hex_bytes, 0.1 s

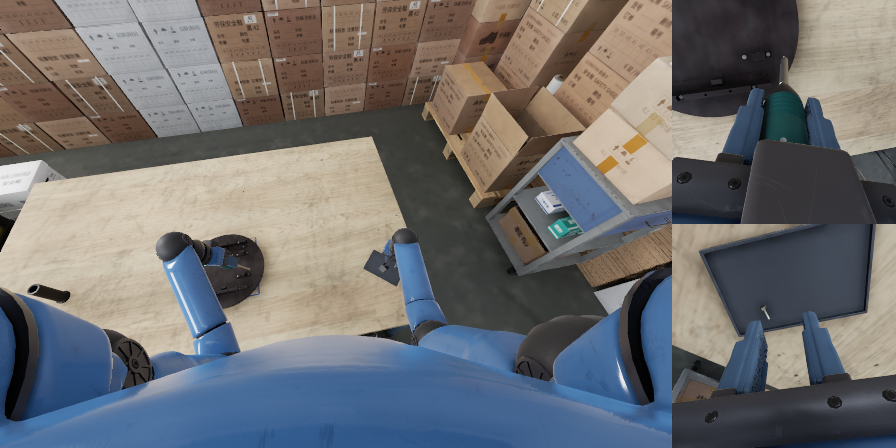R 222 933 375, 4 99 10, -85 -2 52, 34. L -347 774 302, 17 96 20, 98 -16 -6, 36. Base. Camera 993, 0 87 50, 100 0 0

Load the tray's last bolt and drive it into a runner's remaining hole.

7D67C68097FF79C795A427C96E87D98697B76ECB76800800800
